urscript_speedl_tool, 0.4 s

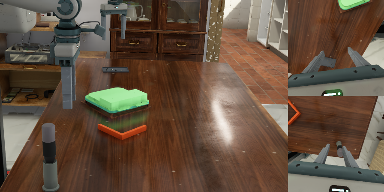R -189 397 1065, 1 100 0, 2 0 -100, 52. L -138 420 2074, 0 100 0, -86 0 -51, 96. Base. Camera 654, 1 33 94, 100 -4 0

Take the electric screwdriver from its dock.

speedl(in_tool([-0.002, 0.000, -0.001, 0.00, 0.00, 0.00]), a=5) # right
rq_move(152) # right
speedl(in_tool([-0.001, 0.002, -0.001, 0.00, 0.00, 0.00]), a=5) # left
rq_move(65) # left
set_base([-0.131, -0.090, -0.004])
